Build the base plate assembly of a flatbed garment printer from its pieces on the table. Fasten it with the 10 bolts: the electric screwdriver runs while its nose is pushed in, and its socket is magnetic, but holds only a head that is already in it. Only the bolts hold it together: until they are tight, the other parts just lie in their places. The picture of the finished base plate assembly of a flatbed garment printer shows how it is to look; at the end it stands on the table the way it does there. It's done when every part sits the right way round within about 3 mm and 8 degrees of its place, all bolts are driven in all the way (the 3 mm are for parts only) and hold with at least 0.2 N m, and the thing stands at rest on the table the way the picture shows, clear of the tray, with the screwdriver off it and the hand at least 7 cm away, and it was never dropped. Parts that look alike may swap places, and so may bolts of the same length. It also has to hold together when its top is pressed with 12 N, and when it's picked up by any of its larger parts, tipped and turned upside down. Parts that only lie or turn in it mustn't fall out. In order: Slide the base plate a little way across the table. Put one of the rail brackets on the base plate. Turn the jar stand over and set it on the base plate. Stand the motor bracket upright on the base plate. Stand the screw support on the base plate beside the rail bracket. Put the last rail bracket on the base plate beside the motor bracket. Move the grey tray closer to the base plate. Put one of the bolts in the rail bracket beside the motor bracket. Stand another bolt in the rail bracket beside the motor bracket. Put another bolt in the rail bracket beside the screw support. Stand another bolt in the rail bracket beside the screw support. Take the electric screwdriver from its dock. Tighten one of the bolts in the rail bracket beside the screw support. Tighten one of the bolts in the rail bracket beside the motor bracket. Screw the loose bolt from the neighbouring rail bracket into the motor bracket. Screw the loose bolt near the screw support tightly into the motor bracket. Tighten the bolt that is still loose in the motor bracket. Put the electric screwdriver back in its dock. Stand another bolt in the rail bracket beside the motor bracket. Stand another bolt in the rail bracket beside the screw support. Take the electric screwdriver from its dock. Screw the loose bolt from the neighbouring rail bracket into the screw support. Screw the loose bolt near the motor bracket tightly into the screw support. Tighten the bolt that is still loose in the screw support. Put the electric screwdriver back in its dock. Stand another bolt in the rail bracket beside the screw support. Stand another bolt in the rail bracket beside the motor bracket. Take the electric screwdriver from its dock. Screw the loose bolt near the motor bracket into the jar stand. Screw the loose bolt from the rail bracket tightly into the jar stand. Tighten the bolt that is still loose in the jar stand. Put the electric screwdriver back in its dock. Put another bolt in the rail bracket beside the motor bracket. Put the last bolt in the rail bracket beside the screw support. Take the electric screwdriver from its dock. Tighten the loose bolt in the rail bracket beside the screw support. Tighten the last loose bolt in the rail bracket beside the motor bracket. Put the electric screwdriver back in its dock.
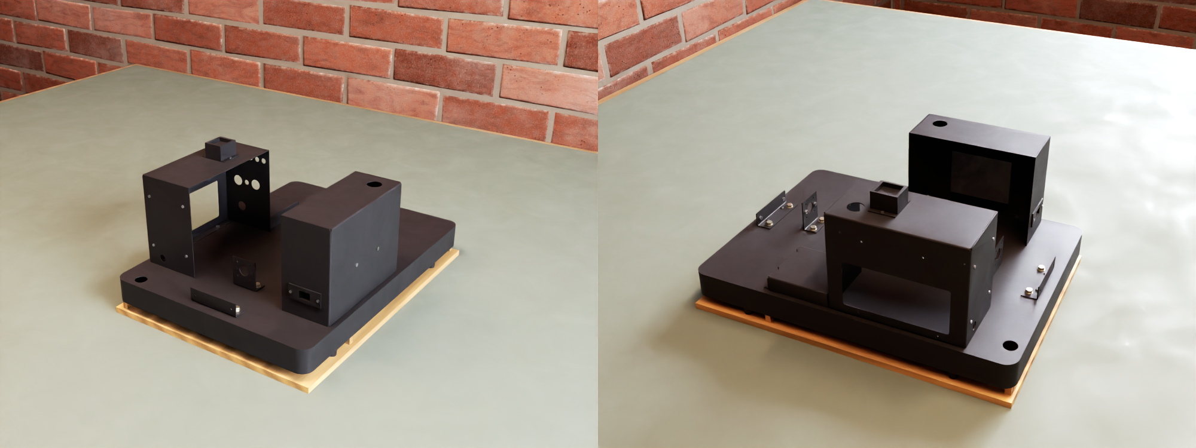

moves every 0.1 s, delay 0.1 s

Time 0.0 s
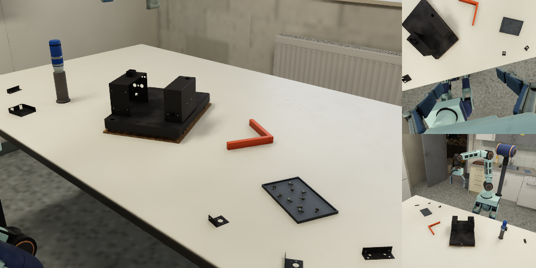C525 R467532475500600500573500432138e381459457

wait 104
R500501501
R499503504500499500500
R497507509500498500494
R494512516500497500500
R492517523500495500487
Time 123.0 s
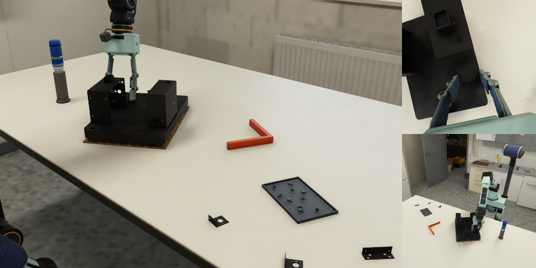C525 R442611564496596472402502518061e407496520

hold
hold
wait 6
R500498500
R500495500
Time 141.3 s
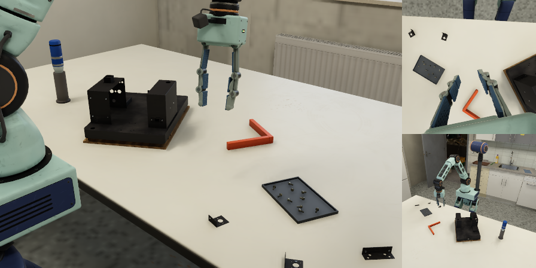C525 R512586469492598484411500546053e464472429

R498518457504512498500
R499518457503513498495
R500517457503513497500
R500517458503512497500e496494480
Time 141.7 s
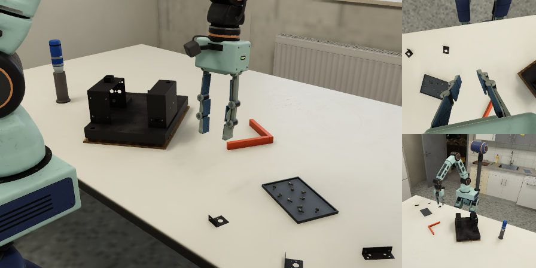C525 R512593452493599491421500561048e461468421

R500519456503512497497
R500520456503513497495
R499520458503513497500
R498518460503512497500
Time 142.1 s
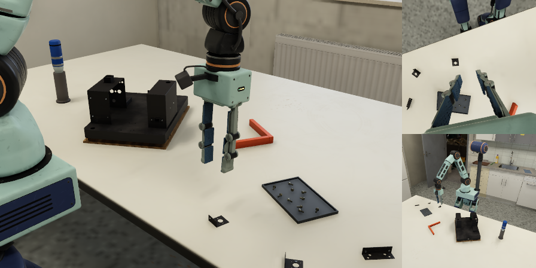C525 R512603431497600498435500576043e461467413

R499514466502510497500
R499511472501508497500
R499508482500506498500
R500505489500504499503
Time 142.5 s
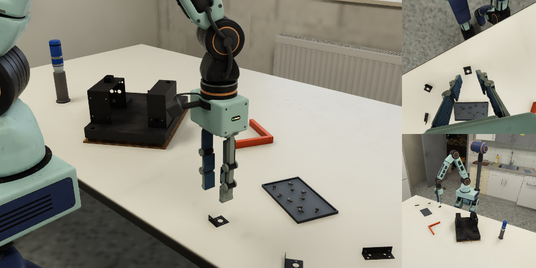C525 R512607421500600500444500583043e461467409

R500502495
R500501498500500500495
R500500500
hold
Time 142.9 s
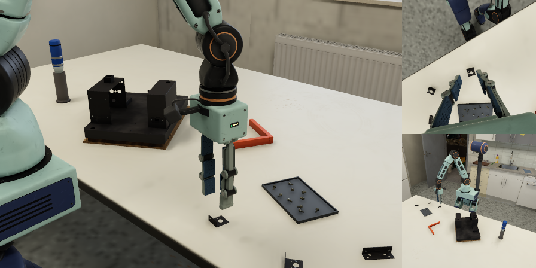C525 R512608419501600500445500584042e461467409

hold
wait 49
R500501500
R499505501
R499510501
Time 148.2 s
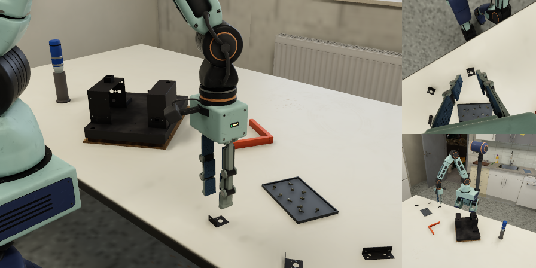C525 R512609419501600500445500584042e462467409

R499516502
R498518502e514508508
R499515501
R499509501
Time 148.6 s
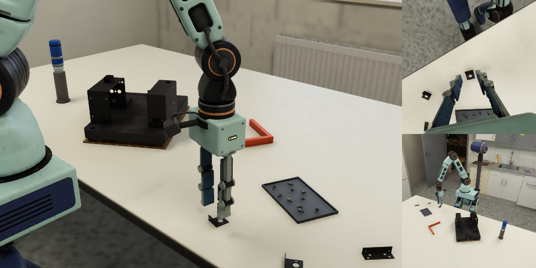C525 R511616420500600500445500584042e467470412

R499504500
R500501500
hold
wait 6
R500502500e501502506
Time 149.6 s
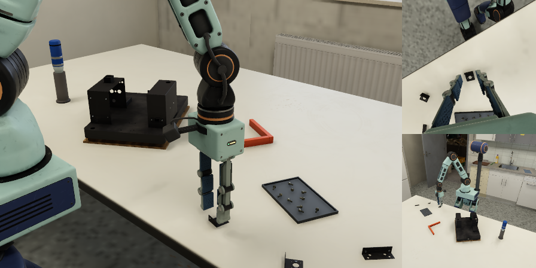C525 R511617420501600500445500584042e468470412

R501505500
R501506501
R500507500
R500508500
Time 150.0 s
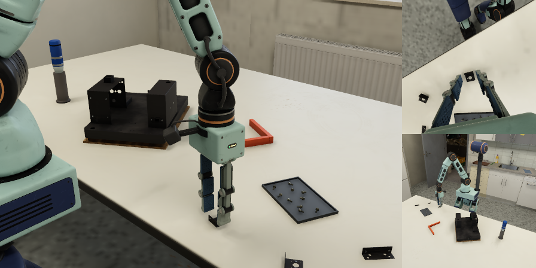C525 R511619420500600500445500584042e470472414

R500507500
R500505501
R500503500
R500501500
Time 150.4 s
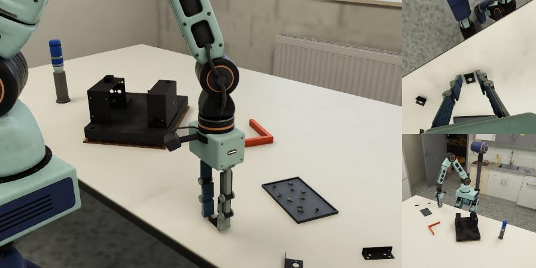C525 R511622420500600500445500584042e472473414

hold
hold
hold
R500500500500500501478
hold
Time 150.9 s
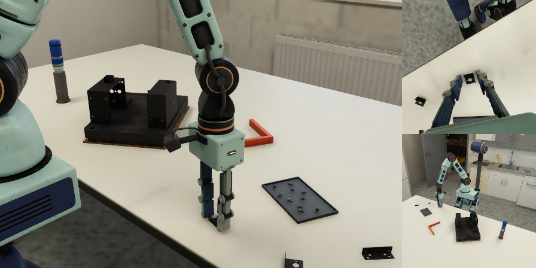C525 R511622420500600500445500584042e472473414

hold
hold
hold
hold
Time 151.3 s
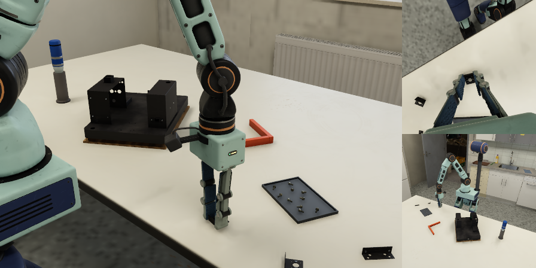C525 R511622420500600500445500584027e472473414

R500500500500500500490
hold
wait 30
R500497500
R500492500
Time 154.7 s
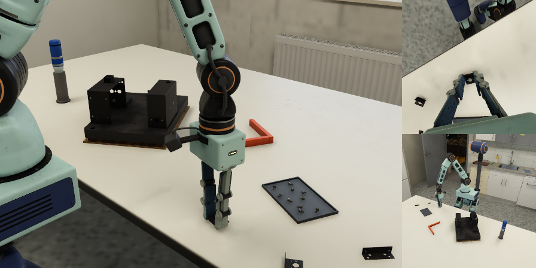C525 R511622420500600500445500584026e472473414

R498486502500498500500
R497482507500494500500
R495479515500488500500
R494478522500482500500
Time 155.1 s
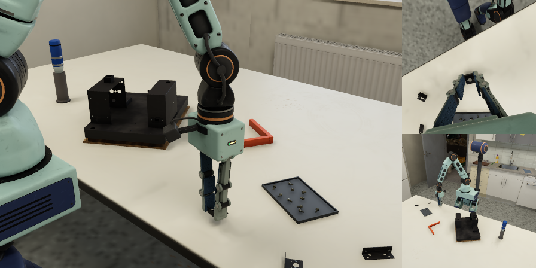C525 R510615422500600500440500580026e465469414

R491480529500476500500
R489482535500472500500
R488484538500469500500
R489485539501469500500
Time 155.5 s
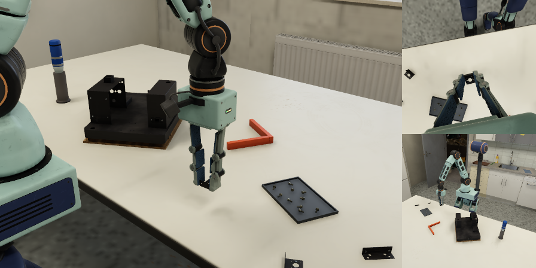C525 R505605438501600500411501546026e457465416

R489485538504469500500
R488485536507470499500
R489486534511472499500
R490486534514472501500
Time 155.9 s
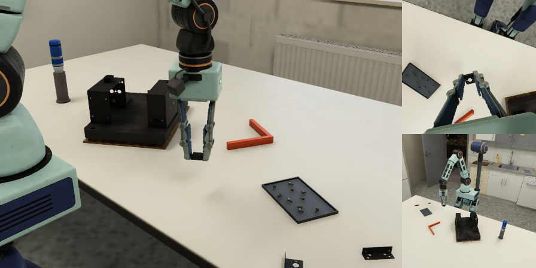C525 R501600452501600507400501507026e452463415

R492488532516475503500
R493490529518477504500
R494492527520479506500
R495492525521482508500
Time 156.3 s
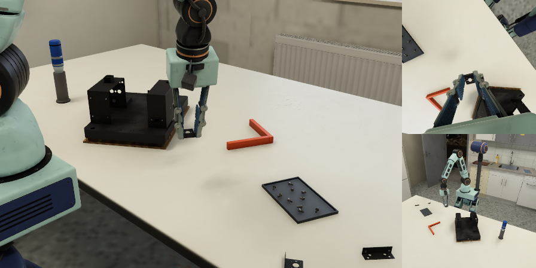C525 R497595466491595528405500469026e456464410

R495493525521484509500
R495494526521486510500e542522477
R494494527521490512500
R493493526521493514500
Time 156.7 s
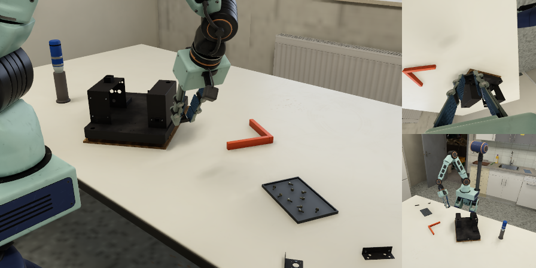C525 R494592477469581550415500447026e473473401

R491492527522496514500
R490492527521499514500
R490493528521501515500
R490494529521501515500
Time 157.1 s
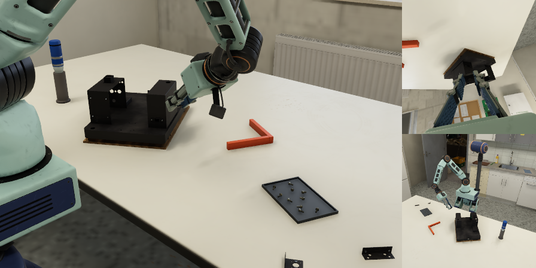C525 R490588489451553569418500442026e490489393

R491496528521501514500e537557481
R490498528520501514500
R491500525518501513500
R491502522515501510500
